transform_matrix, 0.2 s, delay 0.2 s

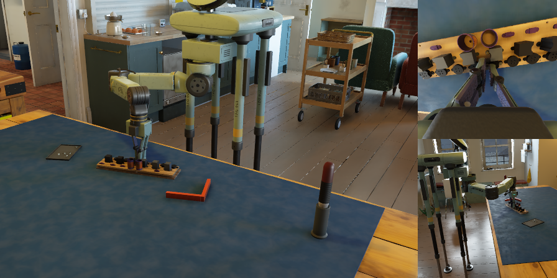R 623 -12 41, 4 1 -100, 15 -99 -1, 6. Base. Camera 1718 994 707, -79 -49 -37, -54 84 2
matrix: 0.987 0.152 0.043 0.623 0.152 -0.988 0.015 -0.012 0.045 -0.008 -0.999 0.041; gripper: 0.006
base: 0.000 0.000 0.000

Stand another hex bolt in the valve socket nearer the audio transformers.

matrix: 0.987 0.152 0.043 0.623 0.151 -0.988 0.015 -0.012 0.045 -0.008 -0.999 0.041; gripper: 0.004
